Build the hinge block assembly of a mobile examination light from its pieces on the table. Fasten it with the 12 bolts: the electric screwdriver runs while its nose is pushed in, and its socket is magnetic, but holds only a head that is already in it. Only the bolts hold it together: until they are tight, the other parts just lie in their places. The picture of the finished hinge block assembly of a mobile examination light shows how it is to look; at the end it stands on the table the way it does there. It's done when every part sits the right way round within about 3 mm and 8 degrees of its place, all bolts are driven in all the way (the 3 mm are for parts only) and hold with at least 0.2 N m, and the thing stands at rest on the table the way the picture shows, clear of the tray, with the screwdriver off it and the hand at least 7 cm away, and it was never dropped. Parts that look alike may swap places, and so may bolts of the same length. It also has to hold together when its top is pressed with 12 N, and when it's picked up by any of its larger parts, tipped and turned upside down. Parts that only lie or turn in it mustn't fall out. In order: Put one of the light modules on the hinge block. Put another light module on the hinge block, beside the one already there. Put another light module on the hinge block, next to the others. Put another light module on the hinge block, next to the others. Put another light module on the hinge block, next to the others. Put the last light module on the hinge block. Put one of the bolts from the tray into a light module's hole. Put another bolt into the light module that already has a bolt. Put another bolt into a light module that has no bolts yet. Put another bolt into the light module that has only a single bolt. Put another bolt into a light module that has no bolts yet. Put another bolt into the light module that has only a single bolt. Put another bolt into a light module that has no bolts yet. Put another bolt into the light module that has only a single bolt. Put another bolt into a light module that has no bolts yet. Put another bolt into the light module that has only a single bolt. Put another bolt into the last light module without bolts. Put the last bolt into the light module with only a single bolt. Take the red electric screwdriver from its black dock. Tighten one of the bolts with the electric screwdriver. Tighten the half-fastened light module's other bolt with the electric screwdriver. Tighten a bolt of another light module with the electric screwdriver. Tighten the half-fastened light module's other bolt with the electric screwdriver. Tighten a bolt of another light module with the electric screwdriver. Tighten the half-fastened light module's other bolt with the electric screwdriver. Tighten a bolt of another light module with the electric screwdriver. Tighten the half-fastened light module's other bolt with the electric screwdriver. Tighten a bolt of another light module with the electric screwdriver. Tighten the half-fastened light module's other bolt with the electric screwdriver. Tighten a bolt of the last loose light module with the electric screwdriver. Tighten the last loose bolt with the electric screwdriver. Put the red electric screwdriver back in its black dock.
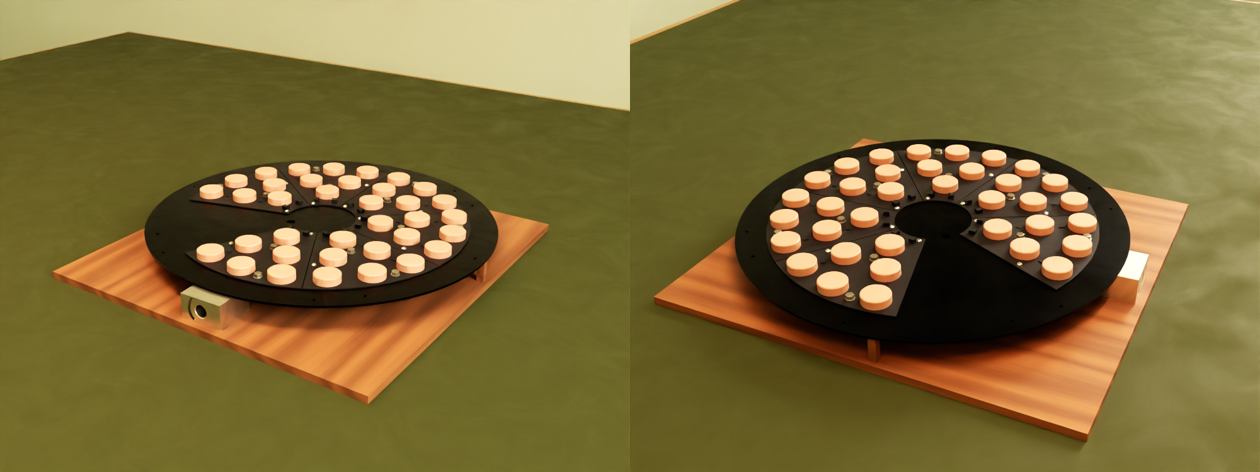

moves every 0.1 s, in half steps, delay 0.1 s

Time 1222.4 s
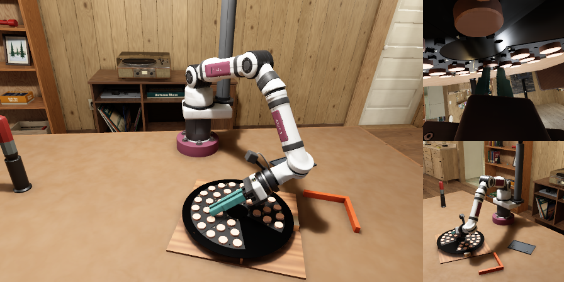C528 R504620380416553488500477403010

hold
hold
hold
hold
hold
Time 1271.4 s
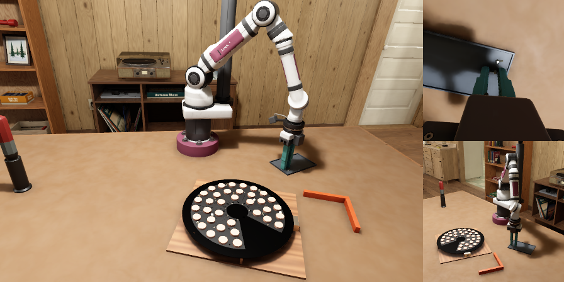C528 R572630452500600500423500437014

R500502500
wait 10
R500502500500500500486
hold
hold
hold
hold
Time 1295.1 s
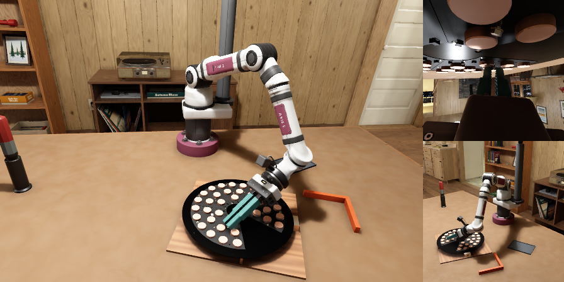C528 R514620368428553455547488412006

R500500500
hold
hold
hold
hold
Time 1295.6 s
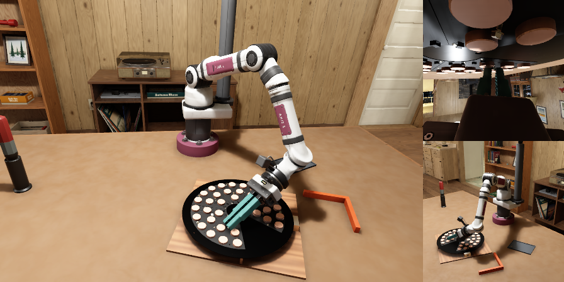C528 R515620368428553455547488412006

hold
R500500500499500502515
R500500500500500500504
hold
R500500500500500500500
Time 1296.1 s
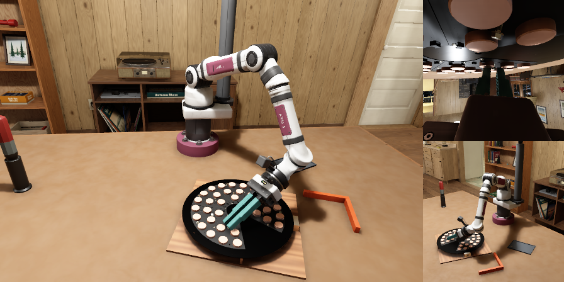C528 R515620368428553455547488412016

hold
hold
hold
hold
hold
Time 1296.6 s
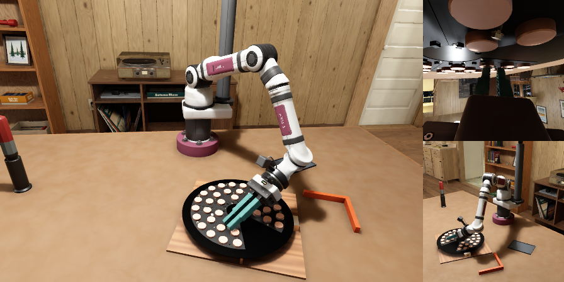C528 R515620368428553455547488412010

hold
hold
hold
hold
hold
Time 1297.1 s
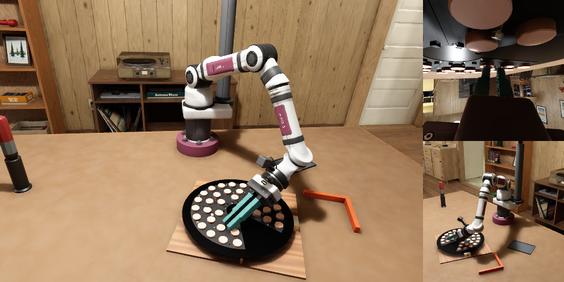C528 R515620368428553455547488412010

hold
hold
hold
hold
hold
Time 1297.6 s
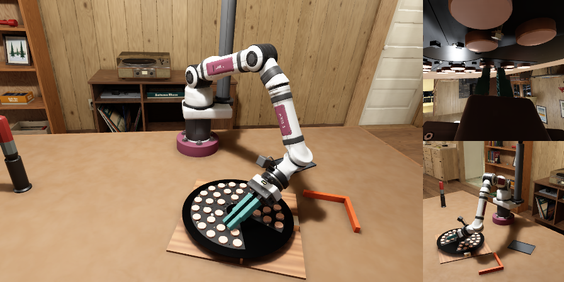C528 R515620368428553455547488412010

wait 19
R500498500
R502484501
R503466503499502497500
R514466519495508487500
R529476536487516475500
R538486550481524468500
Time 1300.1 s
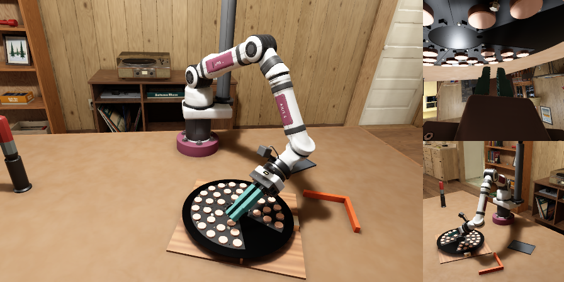C528 R517614371431556455543482411010

R541494558478528465500
R544498561478532465500
R547500565478534463500
R544502566479534461500
R541502564481536462500
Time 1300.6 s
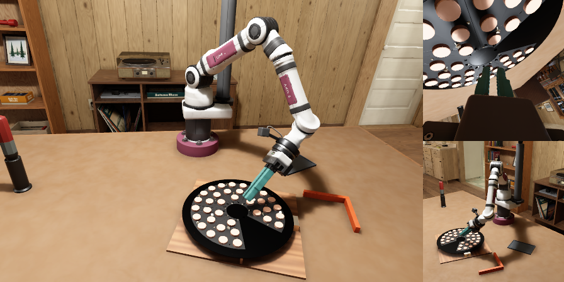C528 R528613387440569459508455411010

R539502562484538465500
R540502560484538465500
R541502558484538465500
R543504559486540466500
R543506559490542468500
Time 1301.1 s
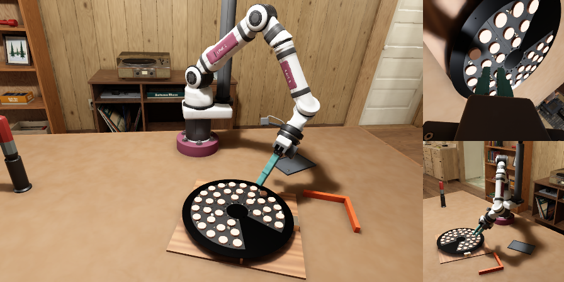C528 R539613404452581465463445425010

R543506559490544468500
R541506558490544468500
R540506555491544468500
R540510555493544469500
R541510554495546470500
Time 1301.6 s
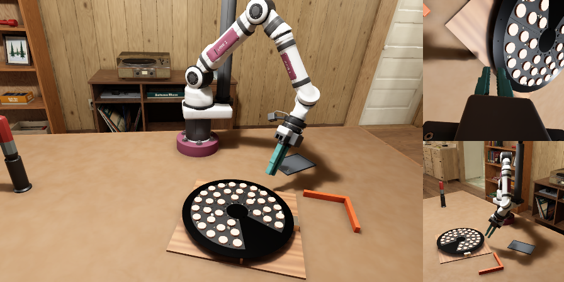C528 R550615420465589472423456454010

R541510552496548472500
R543512552496548472500
R546510551498548473500
R545506549500548474500
R544506551500548474500
